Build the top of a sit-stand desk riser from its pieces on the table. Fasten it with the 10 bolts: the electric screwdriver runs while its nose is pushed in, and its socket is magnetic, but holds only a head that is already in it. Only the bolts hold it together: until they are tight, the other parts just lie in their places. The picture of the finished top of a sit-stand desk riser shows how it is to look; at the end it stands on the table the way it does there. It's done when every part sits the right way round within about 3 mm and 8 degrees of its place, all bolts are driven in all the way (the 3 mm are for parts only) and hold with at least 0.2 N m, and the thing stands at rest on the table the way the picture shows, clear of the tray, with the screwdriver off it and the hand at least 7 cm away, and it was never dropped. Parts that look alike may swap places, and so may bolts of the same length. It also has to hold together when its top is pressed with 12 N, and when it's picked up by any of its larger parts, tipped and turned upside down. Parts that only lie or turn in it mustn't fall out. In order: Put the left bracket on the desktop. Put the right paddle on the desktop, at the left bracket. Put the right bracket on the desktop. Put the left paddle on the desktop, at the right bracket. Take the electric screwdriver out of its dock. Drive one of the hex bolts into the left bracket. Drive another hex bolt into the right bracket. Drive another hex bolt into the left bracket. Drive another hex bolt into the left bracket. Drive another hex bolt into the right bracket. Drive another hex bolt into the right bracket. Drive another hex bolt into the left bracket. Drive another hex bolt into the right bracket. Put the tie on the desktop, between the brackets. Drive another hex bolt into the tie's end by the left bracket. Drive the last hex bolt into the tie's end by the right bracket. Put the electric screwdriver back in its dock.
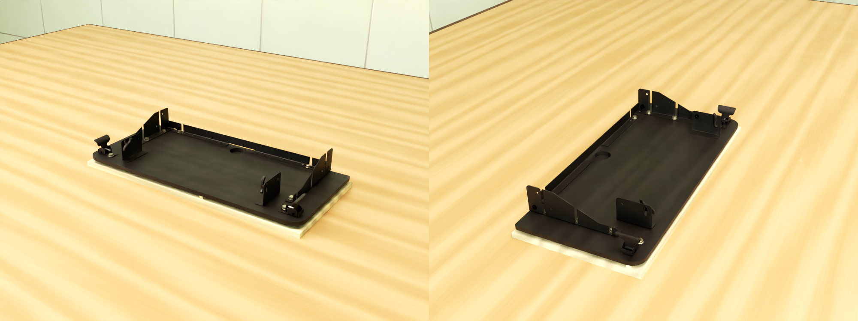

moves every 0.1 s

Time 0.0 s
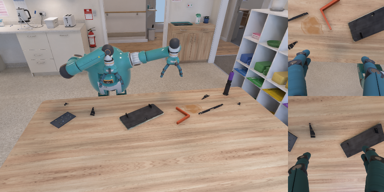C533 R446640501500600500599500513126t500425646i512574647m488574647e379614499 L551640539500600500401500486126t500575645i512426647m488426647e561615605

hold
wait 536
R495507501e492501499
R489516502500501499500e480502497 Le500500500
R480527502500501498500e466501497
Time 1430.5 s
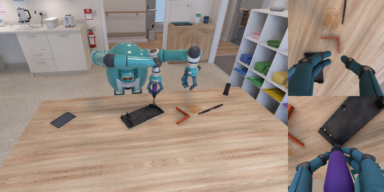C533 R520666521499600503401498513024t500480644i512522645m488520646e447602514 L573639494500600500553500415024t500521645i512480647m488480647e593608561

R500501500
R499501500
hold
hold
hold
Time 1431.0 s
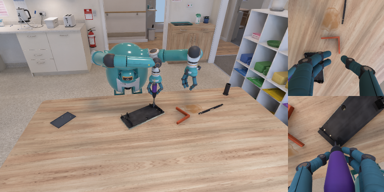C533 R520666521499600503401498513024t500480644i512522645m488520646e446602513 L573639494500600500553500415024t500521645i512480647m488480647e593608561

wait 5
R500501500
R500504500
R500506500
R500507500
R500507500i500476490
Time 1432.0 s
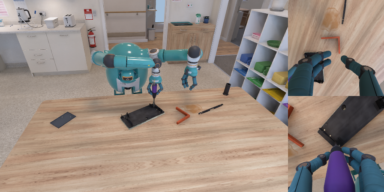C533 R520668520499600503401499513024t500480644i512522645m488520645e446603513 L573639494500600500553500415024t500521645i512480647m488480647e593608561

R500507500
R500508500
R500509500m500481493
hold
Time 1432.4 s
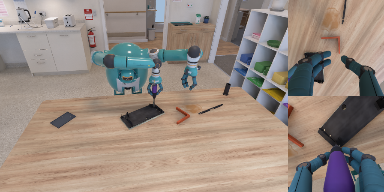C533 R520668521499600503401499513024t500480644i512522645m488520645e446603513 L573639495500600500553500415024t500521645i512480647m488480647e593608561

R500509500t500527487i500477492m500479492
R500510500
hold
hold
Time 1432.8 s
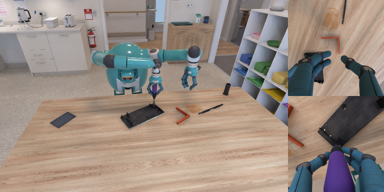C533 R520668521499600503401499513024t500480644i512522645m488520645e447603513 L573639495500600500553500415024t500521645i512480647m488480647e593608561

hold
hold
R499510500
hold
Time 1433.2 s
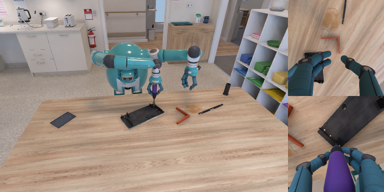C533 R520668521499600503401499513024t500480644i512522645m488520645e447603513 L573639495500600500553500415024t500521645i512480647m488480647e593608561

hold
hold
hold
hold
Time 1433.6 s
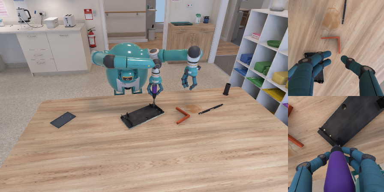C533 R520668521499600503401499513024t500480644i512522645m488520645e446603513 L573639495500600500553500415024t500521645i512480647m488480647e593608561

R500510500
hold
Ri500477492
hold
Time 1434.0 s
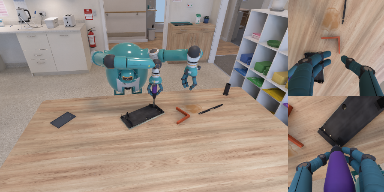C533 R520668521499600503401499513024t500480644i512522645m488520645e447603513 L573639495500600500553500415024t500521645i512480647m488480647e593608561

hold
R499510500
hold
hold
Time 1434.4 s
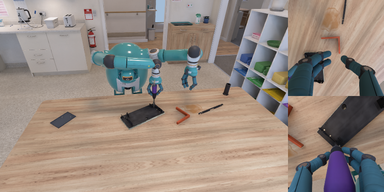C533 R520669521499600503401499513024t500480644i512522645m488520645e446603513 L573639495500600500553500415024t500521645i512480647m488480647e593608561

hold
hold
hold
hold
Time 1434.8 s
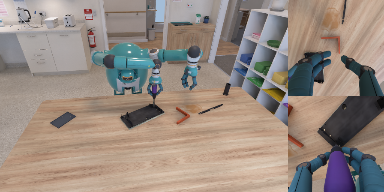C533 R520669521499600503401499513024t500480644i512522645m488520645e446603513 L573639495500600500553500415024t500521645i512480647m488480647e593608561

Re504592490
hold
hold
hold
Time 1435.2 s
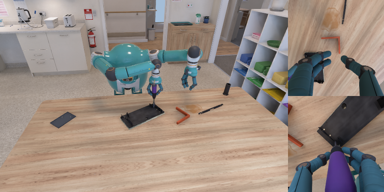C533 R520669521499600503401499513024t500480643i512522645m488520645e448625511 L573639494500600500553500415024t500521645i512480647m488480647e593609561

hold
hold
hold
hold
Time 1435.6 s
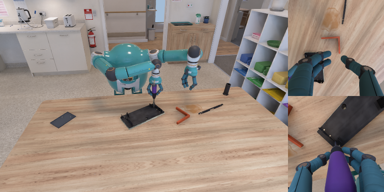C533 R520669521499600503401499513024t500480643i512522645m488520645e448625511 L573639495500600500553500415024t500521645i512480647m488480647e593609561

hold
hold
hold
hold
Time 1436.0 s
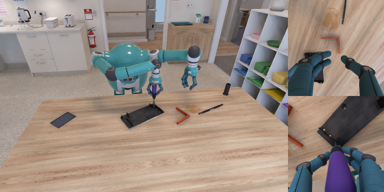C533 R520669521499600503401499513024t500480643i512522645m488520645e448625511 L573639495500600500553500415024t500521645i512480647m488480647e593609561

hold
hold
hold
hold
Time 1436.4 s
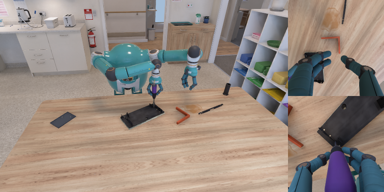C533 R520669521499600503401499513024t500480643i512522645m488520645e448625511 L573639495500600500553500415024t500521645i512480647m488480647e593609561

hold
hold
hold
hold
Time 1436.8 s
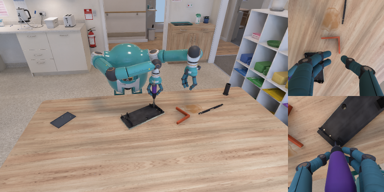C533 R520669521499600503401499513024t500480643i512522645m488520645e448625511 L573639495500600500553500415024t500521645i512480647m488480647e593609561

hold
hold
hold
R500507499e498500500
